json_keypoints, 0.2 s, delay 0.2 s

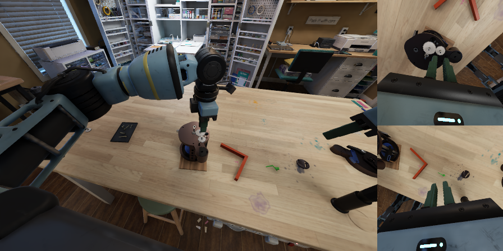R 522 -298 270, 30 22 -93, 57 -82 0, 15. L 532 52 202, 0 0 -100, -92 -39 0, 15. Base. Head 15 44. Camera 206 19 518, 70 18 -69, 25 -97 0
{"right": {"points": [485.7, -323.8, 381.5, 512.2, -283.6, 270.3, 532.2, -312.2, 270.1]}, "left": {"points": [532.2, 52.4, 322.0, 515.6, 45.0, 202.1, 548.2, 58.7, 201.9]}, "base": [0.0, 0.0, 0.000], "head": [0.253, 0.766]}

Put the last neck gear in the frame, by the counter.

{"right": {"points": [485.5, -322.3, 382.2, 512.0, -282.2, 270.8, 532.0, -310.8, 270.7]}, "left": {"points": [532.3, 53.9, 321.9, 515.6, 46.4, 202.0, 548.2, 60.1, 201.8]}, "base": [0.0, 39.1, 0.000]}
